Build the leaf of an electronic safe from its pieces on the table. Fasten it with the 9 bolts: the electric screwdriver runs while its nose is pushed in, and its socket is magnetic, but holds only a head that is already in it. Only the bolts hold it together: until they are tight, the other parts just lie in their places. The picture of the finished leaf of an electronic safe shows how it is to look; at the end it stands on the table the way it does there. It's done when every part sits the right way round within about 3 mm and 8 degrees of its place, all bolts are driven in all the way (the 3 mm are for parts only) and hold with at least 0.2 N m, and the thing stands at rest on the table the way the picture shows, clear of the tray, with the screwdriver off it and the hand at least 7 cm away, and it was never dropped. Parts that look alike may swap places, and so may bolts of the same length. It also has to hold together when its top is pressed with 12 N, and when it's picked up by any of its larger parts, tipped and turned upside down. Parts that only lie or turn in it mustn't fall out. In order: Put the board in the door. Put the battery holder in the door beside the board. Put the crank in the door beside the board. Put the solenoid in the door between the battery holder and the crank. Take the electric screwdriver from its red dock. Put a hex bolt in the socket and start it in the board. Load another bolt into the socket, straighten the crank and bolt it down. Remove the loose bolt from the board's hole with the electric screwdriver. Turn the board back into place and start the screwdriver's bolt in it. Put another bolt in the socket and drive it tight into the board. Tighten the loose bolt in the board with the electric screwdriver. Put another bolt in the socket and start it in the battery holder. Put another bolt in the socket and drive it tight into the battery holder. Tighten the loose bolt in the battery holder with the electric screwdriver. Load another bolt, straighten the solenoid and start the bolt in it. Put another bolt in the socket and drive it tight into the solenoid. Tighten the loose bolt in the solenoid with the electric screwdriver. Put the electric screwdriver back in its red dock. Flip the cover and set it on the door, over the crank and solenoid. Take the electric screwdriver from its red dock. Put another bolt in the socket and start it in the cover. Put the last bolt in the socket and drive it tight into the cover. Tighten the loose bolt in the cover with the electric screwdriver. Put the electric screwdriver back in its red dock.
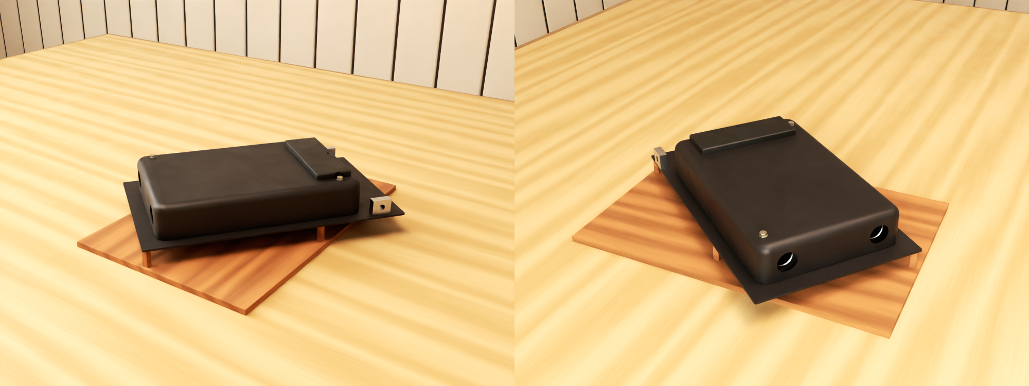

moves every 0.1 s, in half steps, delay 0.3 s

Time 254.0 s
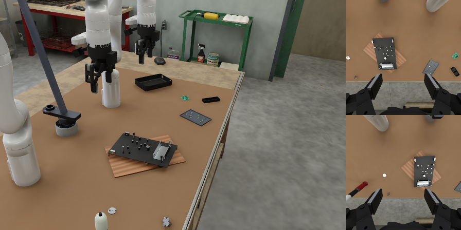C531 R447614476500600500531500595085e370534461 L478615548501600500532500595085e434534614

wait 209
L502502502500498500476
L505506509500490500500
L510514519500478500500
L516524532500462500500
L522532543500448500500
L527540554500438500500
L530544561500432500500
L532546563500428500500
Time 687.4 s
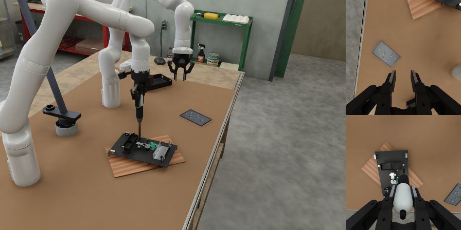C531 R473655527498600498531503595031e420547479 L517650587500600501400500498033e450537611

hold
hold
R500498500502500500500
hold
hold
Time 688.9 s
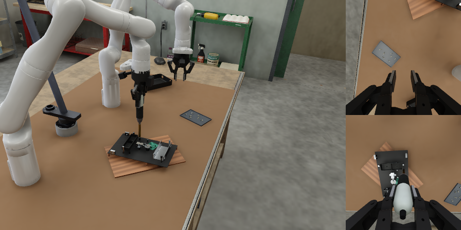C531 R474655526498600499532502595031e426549472 L517650587500600501400500498033e450537611

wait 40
R500494500
R500490502
R500488502
R500486502
R500492498
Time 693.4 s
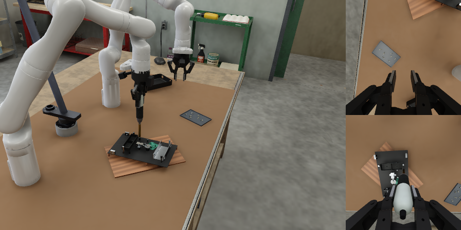C531 R474655526497600499532502595031e426549472 L517650587500600501400500498033e450537611

R502490498
R502490500
R500492500500514500500
R500496500500532500500
R500498498500554500500e479490523
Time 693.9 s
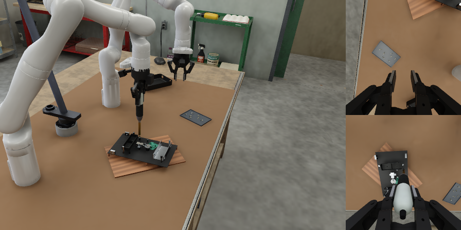C531 R474653526497600500532501595031e425549471 L517650587500600501400500498033e450537611

R500500498500570500500e464486542
R500498500500576500500e457484551
R500498500500578498500e457488553
R500496498498580498500e457490551
R500498498498578500500e461494549
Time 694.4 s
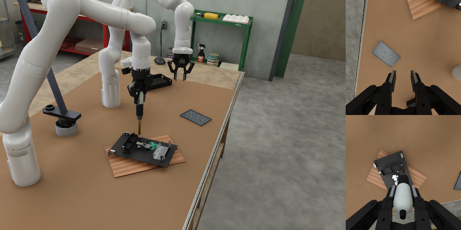C531 R474652526497600500563502578031e421547476 L517650587500600501400500498033e450537611

R500498500500576500500e465498550
R500498500500572498500e465500550
R500498500500566498500e470502546
R500498498498560500500e474504543
R500498498498558500500
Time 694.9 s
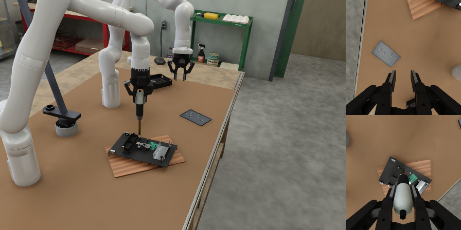C531 R474652526498600502598502517031e411545489 L517650587500600501400500498033e450537611

R500498500500558500500e487504522
R500498500500560500500
R500500498500560500500
R500500500500558500500
R500498500500558500500
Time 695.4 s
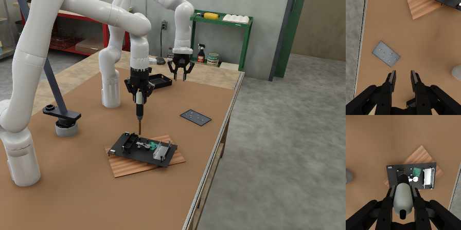C531 R474652526500600503592501461031e404546498 L517650587500600501400500498033e450537611

R498498500500558500500
R498498500500556500500
R500498498498556500500e489506523
R500498500498558500500
R500500502500558500500
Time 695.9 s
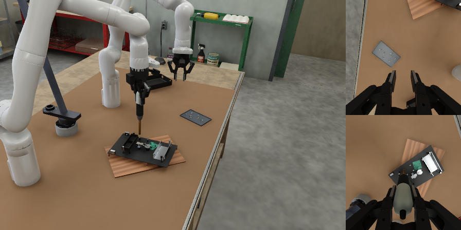C531 R474652526501600503559502419031e402546501 L517650587500600501400500498033e450537611

R500498500500558500500
R500498498500558500500
R500498500500558500500
R498500500500560500500e490510527
R498500500500560500500
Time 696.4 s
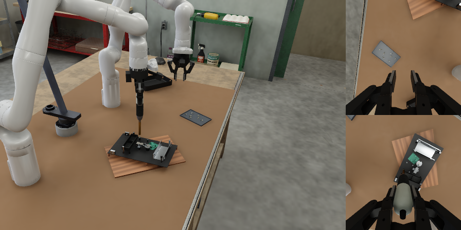C531 R474652526502600502510502401031e400547506 L517650587500600501400500498033e450537611

R498498502498558500500
R500498500498558500500
R500498500500560500500
R500498500500560500500
R500498500500560500500
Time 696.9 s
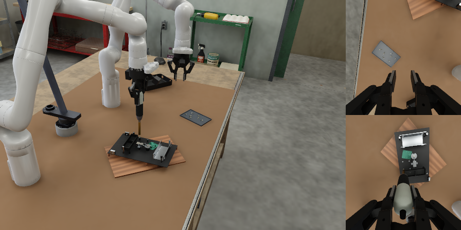C531 R473652526503600501457502410031e397550512 L517650587500600501400500498033e450537611

R500500502500560500500e496518530
R502500500500560500500
R500498500500560502500
R500498500500562502500
R500500500500562500500
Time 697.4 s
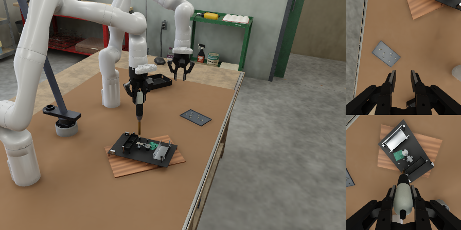C531 R473652526503600499416502446031e395553518 L517650587500600501400500498033e450537611

R500498502500560500500e496520530
R500500502500560500500
R502498500500560500500
R500500498500562500500
R500498500500562500500e503536541
